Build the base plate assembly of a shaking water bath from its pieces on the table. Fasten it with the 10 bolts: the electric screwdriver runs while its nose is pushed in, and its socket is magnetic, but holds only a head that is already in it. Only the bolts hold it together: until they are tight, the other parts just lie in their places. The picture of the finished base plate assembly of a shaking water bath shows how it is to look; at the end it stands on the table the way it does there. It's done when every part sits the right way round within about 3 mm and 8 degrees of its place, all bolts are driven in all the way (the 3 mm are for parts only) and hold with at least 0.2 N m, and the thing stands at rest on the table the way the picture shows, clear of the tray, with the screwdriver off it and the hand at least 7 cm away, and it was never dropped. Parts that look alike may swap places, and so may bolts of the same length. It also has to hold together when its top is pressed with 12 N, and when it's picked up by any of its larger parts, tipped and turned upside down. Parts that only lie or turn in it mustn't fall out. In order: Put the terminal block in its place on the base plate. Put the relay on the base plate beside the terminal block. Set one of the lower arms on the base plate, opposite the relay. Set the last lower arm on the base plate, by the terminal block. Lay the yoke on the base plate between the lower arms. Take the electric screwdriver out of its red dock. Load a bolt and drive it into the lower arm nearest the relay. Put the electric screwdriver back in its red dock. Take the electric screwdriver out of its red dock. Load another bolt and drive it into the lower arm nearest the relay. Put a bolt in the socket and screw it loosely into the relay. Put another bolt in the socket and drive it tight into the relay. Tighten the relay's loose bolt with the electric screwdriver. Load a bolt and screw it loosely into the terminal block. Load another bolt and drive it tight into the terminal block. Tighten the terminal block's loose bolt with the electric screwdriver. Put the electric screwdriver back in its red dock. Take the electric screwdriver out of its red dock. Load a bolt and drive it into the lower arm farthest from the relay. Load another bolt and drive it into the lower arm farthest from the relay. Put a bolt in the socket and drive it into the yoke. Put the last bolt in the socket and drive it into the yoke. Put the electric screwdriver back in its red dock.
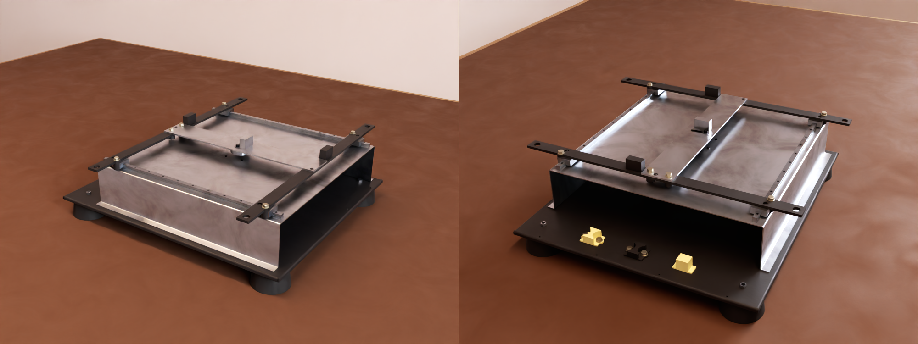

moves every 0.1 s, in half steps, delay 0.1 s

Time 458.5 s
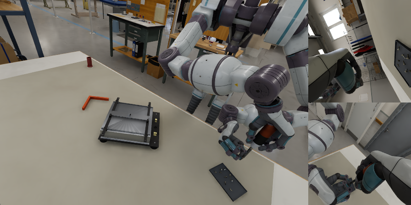C537 R610595333495600501594505466021t521535653i533575655m509576654e533569430 L610621332538514408589522540000t524451633i528435635m509445581e726595388

Rt504524493
hold
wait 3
R502500499
hold
hold
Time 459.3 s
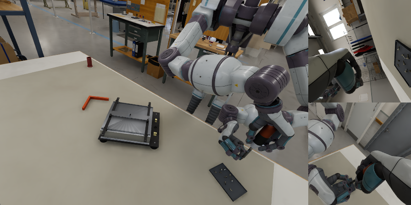C537 R611595333495600501594505466021t521535653i533575655m509576654e533569430 L610621332538514408589522540000t524451633i528435635m509445581e726595388

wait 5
R499500498
hold
R500500500
hold
hold
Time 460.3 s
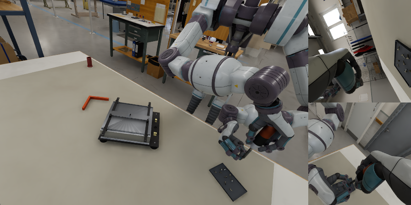C537 R610596332495600501594505466021t521535653i533575655m509576654e533569430 L610621332538514408589522540000t525451633i528435635m509445581e726595388

hold
hold
hold
R498498501500504500500
R498498501500514500500
R498498501500520500500
